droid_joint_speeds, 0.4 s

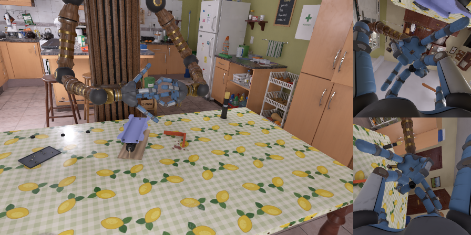R joints 71 15 -93 95 102 -66 -25, 543 106 1031, 0 100 0, 87 0 50, 28, tips 0 -24 163, 146 0 157, 0 23 163, -146 0 158. L joints 84 36 -104 93 127 -70 -126, 544 99 1030, 1 -100 0, 50 0 -87, 17, tips 0 18 163, 133 0 168, 0 -19 162, -132 0 168. Torso joints 498. Base. Camera 1577 -231 1394, -83 37 -42, 38 92 6

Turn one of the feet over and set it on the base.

[-0.02, 0.00, 0.01, 0.00, -0.01, 0.01, 0.01, 0.87, 0.000, 0.007, 0.000, 0.000, 0.000, 0.000, 0.000, -0.004, 0.000, 0.000, 0.000, 0.000, 0.00, 0.00, 0.00, 0.00, 0.00, 0.00, 0.00, 0.93, 0.000, 0.000, 0.000, 0.000, 0.000, 0.000, 0.000, 0.000, 0.000, 0.000, 0.000, 0.000, 0.000, 0.000, 0.000, 0.000]
